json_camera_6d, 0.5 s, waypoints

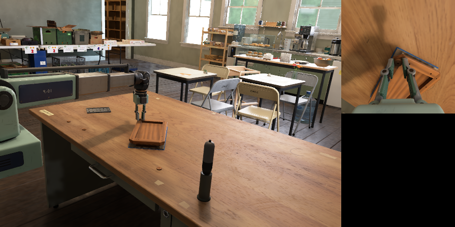R -171 21 1600, -6 95 30, 88 -9 46, 21. Base. Camera 578, 6 -95 -31
{"arm": {"position": [-0.171, 0.021, 1.600], "rotation": [-0.467, -0.294, 0.834, 0.883, -0.093, 0.461], "gripper": 0.021}, "base": [0.000, 0.000, 0.000]}

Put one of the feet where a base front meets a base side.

{"arm": {"position": [-0.170, 0.024, 1.602], "rotation": [-0.467, -0.294, 0.834, 0.883, -0.093, 0.461], "gripper": 0.035}, "base": [0.000, 0.000, 0.000]}
